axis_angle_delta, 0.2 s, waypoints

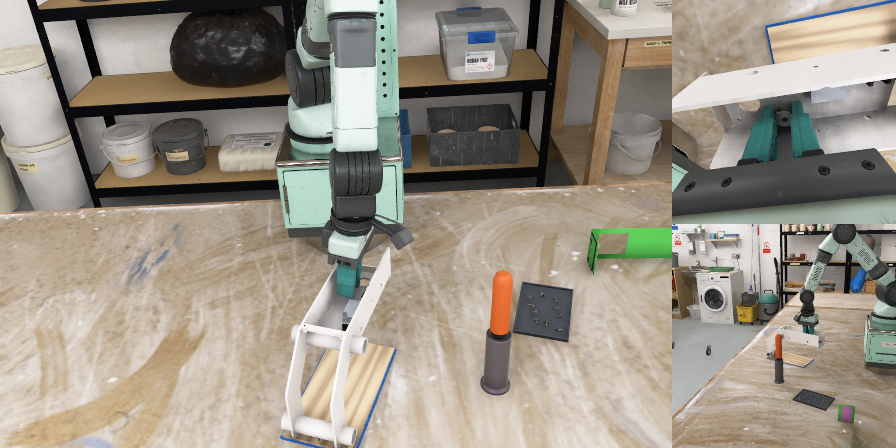R 382 22 904, -4 -11 -99, 96 -29 -1, 20. Camera 1247 88 1579, -84 -8 -54, -4 100 -8

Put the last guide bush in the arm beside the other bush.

position: 0.1 -0.1 -0.2; rotation: -0.96 -0.10 -0.25 0.3; gripper: 0.0
